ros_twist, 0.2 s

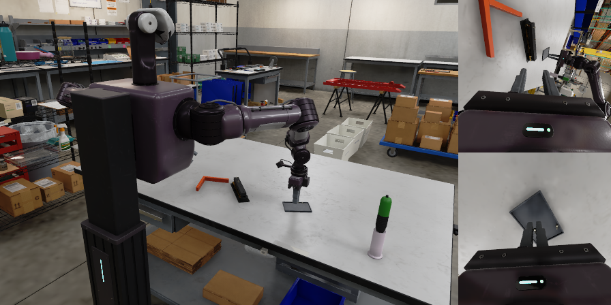R 559 -322 39, 0 0 -100, 100 7 0, 6. L 435 137 170, 37 -78 -50, 22 -45 86, 32. Base. Camera -654 -758 719, 79 51 -35, 55 -84 2

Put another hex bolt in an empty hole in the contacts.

right_twist: {linear: {x: 0.001, y: 0.001, z: 0.055}, angular: {x: 0.00, y: 0.00, z: 0.00}}
right_gripper: {position: 0.000}
left_twist: {linear: {x: 0.000, y: 0.000, z: 0.000}, angular: {x: 0.00, y: 0.00, z: 0.00}}
left_gripper: {position: 0.032}
cmd_vel: {linear: {x: 0.000, y: 0.000}, angular: {z: 0.00}}
